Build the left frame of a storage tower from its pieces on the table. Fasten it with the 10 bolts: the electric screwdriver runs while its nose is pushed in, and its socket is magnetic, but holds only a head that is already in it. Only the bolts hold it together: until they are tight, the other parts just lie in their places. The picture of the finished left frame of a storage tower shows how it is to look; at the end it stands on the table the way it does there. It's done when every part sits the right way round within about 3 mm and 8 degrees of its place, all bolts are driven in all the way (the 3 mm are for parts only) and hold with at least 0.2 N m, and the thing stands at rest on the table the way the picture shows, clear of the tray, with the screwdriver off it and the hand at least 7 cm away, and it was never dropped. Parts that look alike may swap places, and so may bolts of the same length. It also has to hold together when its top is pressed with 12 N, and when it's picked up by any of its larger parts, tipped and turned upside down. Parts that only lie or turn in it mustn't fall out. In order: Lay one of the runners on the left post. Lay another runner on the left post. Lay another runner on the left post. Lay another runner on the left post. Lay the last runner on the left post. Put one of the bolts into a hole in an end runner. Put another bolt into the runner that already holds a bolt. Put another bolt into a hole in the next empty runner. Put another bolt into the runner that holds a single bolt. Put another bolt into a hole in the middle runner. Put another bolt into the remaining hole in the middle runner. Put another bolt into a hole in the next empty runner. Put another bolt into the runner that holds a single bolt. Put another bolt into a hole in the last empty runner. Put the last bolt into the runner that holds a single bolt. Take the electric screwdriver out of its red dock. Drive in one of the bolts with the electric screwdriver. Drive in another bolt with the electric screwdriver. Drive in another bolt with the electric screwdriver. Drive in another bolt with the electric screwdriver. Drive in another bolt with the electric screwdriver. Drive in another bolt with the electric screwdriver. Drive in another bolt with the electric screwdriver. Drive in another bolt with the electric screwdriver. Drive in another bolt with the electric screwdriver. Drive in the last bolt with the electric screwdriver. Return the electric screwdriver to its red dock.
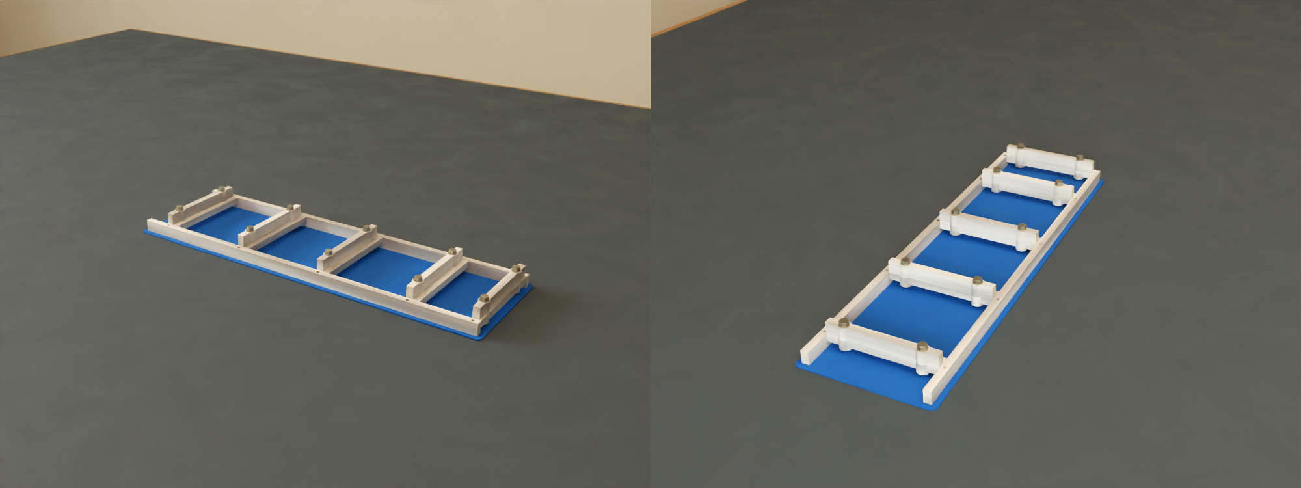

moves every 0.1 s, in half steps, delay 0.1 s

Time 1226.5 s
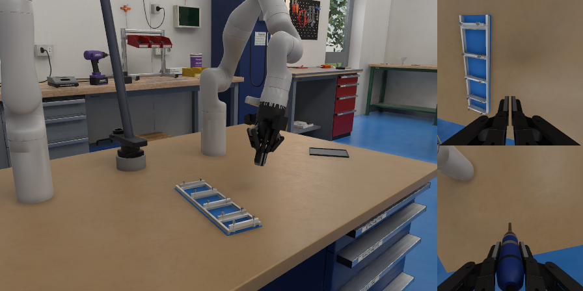C515 R357532414498600500547500412030e380425482 L531576489479595475576532557004e536439558

R595502540 L486504462504450523500
R597504539e557512551 L486504462504450523500
R599506538 L485504461505450524500
R599504535 L485502461506452525500
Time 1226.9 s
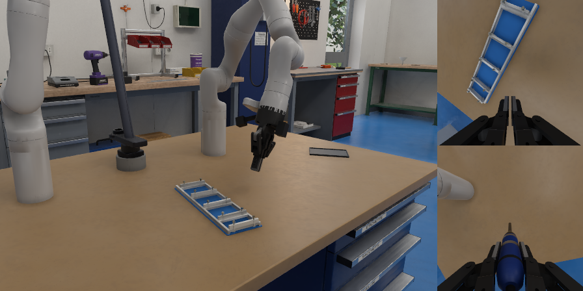C515 R377533422499600500547501412030e394427493 L528577481473591469543540581004e538442553

R601504532e535514541 L483504462505452527500
R603502528 L483504462507452528500
R603502525e522512532 L482506464508454529500
R603502522 L485506461509454528500
